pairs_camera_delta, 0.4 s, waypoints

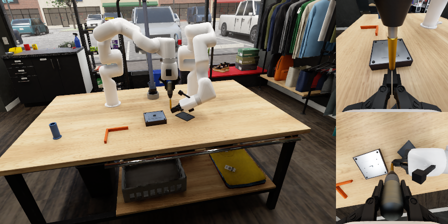R 12 -159 1203, 4 89 45, 100 0 -9, 36. L 43 -16 1275, -91 39 12, -8 -45 89, 2. Camera 629, -4 -89 -45

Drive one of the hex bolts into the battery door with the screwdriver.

R: position x=+0 y=-2 z=+0 rotation rx=+0.1 ry=-0.3 rz=-0.2 grip=-36 | L: position x=+0 y=+0 z=+0 rotation rx=+0.0 ry=+0.0 rz=+0.1 grip=-2
